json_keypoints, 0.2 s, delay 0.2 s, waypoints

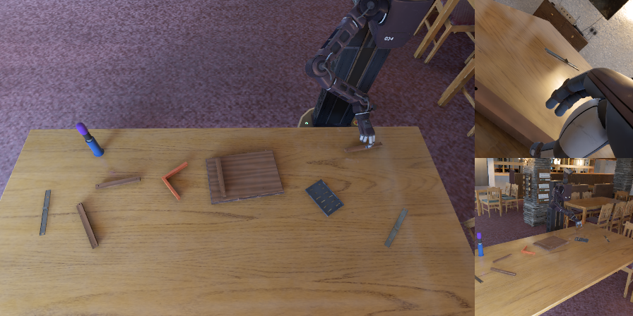R 479 -107 42, 31 6 -95, 93 19 31, 40, tips 12 13 104, 20 66 106, 5 66 105, -8 34 56, -18 33 50. Base. Camera 1259 -749 1180, -52 2 -85, 2 100 2
{"arm": {"points": [442.4, -114.3, 156.3, 451.4, -112.5, 32.9, 507.1, -101.1, 51.7], "thumb": [12.3, 13.1, 104.3], "index": [19.9, 65.7, 105.5], "middle": [4.8, 65.5, 104.9], "ring": [-8.3, 33.7, 55.5], "little": [-17.8, 33.1, 50.2]}, "base": [0.0, 0.0, 0.000]}

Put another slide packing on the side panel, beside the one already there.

{"arm": {"points": [443.6, -113.3, 138.4, 454.2, -111.3, 15.2, 509.8, -99.9, 34.7], "thumb": [12.5, 13.6, 104.4], "index": [19.9, 65.6, 105.5], "middle": [4.9, 66.4, 104.9], "ring": [-7.9, 33.8, 54.9], "little": [-17.0, 33.0, 50.1]}, "base": [-0.1, 0.5, 0.000]}
